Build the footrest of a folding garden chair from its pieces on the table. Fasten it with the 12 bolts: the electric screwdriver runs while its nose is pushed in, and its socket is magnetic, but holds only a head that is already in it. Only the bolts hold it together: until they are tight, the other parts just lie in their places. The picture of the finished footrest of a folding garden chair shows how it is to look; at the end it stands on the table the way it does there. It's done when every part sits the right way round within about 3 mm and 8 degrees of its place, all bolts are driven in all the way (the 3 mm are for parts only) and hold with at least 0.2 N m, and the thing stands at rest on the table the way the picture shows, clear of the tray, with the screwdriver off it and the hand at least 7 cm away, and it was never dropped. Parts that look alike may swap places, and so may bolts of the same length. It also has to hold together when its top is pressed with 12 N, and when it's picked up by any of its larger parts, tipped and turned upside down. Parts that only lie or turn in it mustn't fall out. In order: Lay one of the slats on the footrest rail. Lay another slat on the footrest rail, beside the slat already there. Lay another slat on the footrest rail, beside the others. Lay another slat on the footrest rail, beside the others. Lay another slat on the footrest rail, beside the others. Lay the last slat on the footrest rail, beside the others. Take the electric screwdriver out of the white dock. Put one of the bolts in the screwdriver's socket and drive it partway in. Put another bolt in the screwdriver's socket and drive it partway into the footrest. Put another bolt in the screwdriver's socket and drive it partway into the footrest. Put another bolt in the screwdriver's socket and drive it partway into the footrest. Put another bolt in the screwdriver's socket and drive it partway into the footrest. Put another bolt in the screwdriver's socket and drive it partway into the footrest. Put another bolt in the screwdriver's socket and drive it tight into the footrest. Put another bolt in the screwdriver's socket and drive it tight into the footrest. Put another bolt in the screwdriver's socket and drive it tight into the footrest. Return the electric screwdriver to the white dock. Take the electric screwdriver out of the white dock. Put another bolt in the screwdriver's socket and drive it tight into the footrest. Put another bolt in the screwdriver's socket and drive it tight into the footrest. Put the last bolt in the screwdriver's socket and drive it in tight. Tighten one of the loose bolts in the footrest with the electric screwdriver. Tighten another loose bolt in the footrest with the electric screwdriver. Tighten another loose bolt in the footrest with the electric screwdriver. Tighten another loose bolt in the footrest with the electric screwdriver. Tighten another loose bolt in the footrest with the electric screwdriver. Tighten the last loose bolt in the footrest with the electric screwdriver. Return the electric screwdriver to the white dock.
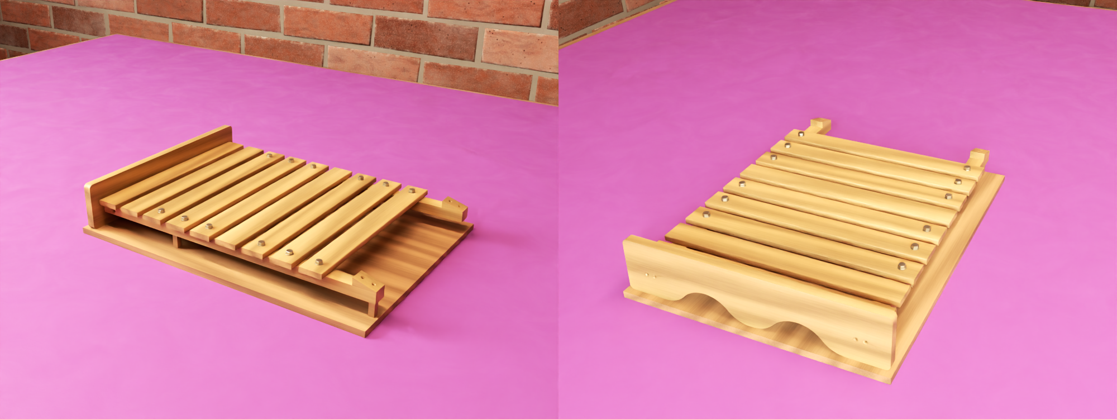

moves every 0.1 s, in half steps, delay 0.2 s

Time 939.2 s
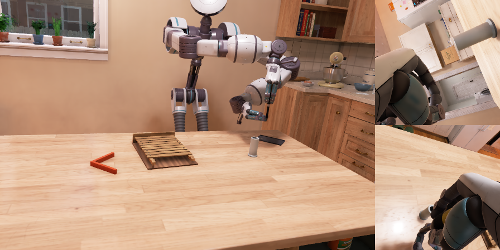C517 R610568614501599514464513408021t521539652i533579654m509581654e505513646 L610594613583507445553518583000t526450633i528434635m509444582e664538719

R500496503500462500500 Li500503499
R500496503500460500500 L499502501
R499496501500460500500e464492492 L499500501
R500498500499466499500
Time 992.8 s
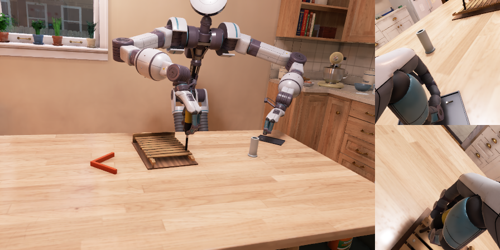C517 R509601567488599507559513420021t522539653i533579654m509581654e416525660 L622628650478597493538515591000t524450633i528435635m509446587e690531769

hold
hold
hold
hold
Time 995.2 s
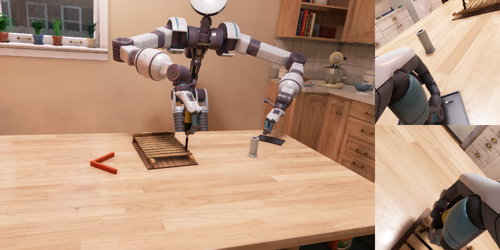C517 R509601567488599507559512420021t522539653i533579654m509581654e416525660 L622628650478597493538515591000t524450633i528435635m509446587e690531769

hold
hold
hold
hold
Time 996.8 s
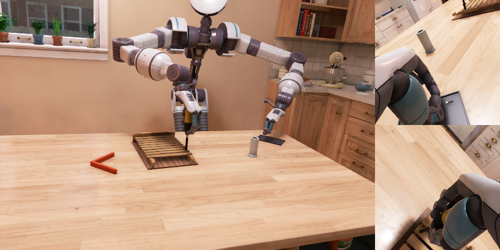C517 R509601567488599507559512420021t522539653i533579654m509581654e416525660 L622628650478597493538515591000t524450633i528435635m509446587e690531769

hold
hold
L499502501i500500499m500500501
L493508504503500500500t501502500i500496500m500500503
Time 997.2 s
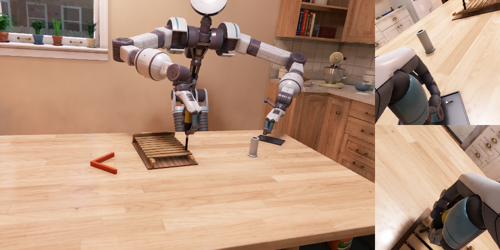C517 R509601567488599507559512420021t522539653i533579654m509581654e416525660 L622628650478597493538515591000t524450633i528435635m509446587e690531769

L486512505504502499500t501506500i499493500
L481516509506504498500t500507501i499492501m500500503
L481516509504506499500t500505500m500500503
L484516509504504499500
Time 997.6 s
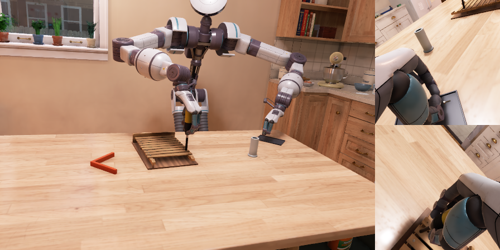C517 R509601567488599507559512420021t522539653i533579654m509581654e416525660 L620629650479598495538513591000t524453633i527431635m509446590e690532767

L488512505503502497500
hold
hold
Rm500487495
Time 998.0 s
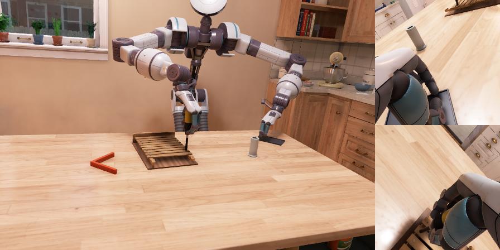C517 R509601567488599507559513420021t522539653i533579654m509581654e416525660 L617632652480598498541510591000t524456633i527427636m509446593e689533766

Rt501523492
hold
hold
hold
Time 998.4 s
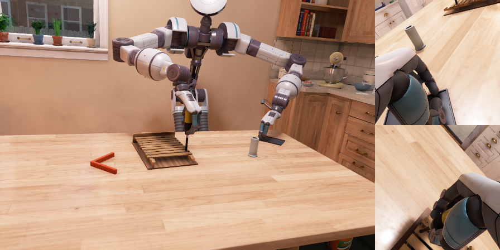C517 R509601567488599507559512420021t522539653i534579654m509581654e416525660 L617632652480598498541510591000t524456633i527427636m509446593e689533766

L500502500
L500506500
L500508500
L501508501
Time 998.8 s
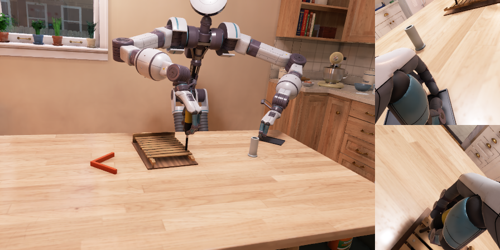C517 R509601567488599507559512420021t522539653i534579654m509581654e416525660 L617633652480598498541510591000t524456633i527427636m509446593e689533766

L500508500
L500510500
Rt502523492 L499508501
L499506501
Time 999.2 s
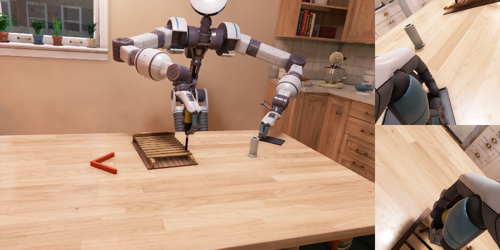C517 R509601567488599507559512420021t522539653i534579654m509581654e416525660 L617634652480598498541510591000t524456633i527427636m509446593e688534765

hold
hold
Lt500501501
hold
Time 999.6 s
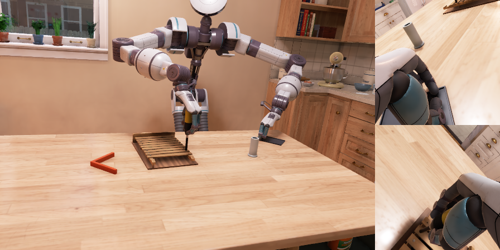C517 R509601567488599507559512420021t522539653i534579654m509581654e416525660 L617635652480598498541511591000t524456633i527427635m509446593e688534765

hold
hold
hold
Lt500499501i500502500
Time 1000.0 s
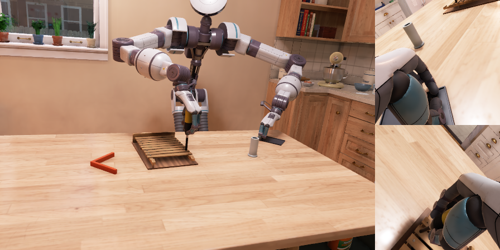C517 R509601567488599507559512420021t522539653i534579654m509581654e416525660 L617635652480598498541510591000t524456633i527427636m509446593e688534765

Lt500495500i500505500
hold
Lt500496500i501505500
Lt500497500i501505500
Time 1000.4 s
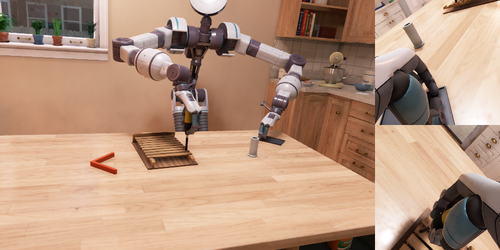C517 R509601567488599507559512420021t522539653i534579654m509581654e415525660 L617635652480598498541510591000t524454633i527430636m509446593e688534765

Lt500497501
Lt500501500i500501499
Lt500498499i500503498m500500499
Lt501496498i501505497m500501496
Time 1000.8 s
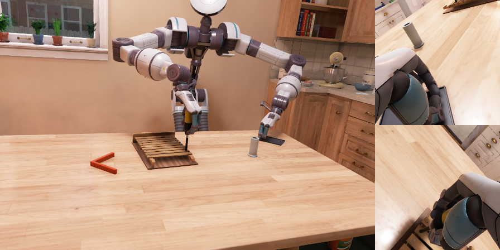C517 R509601567488599507559512420021t522539653i534579654m509581654e415525660 L617635652480598498541510591000t524450633i528434636m509446593e688534765

hold
Lm500500496
Lm500500496
Lm500500496
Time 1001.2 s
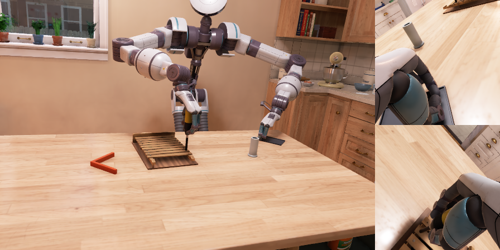C517 R509601567489599507559512420021t522539653i534579654m509581654e415525660 L617635652480598498541510591000t524451633i528434635m509447589e688534765

L500496500m500500496
L500488500m500500496
L501482499m500500496e503486500
L501484499m500500496
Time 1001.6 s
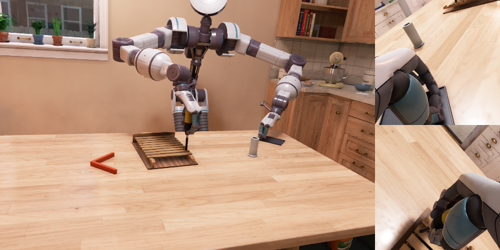C517 R509601567488599507559512420021t522539653i534579654m509581654e415525660 L617635652480598498541510591000t524451633i528435635m509446584e688534766

L501490499m500499497
hold
Lm500498499
hold
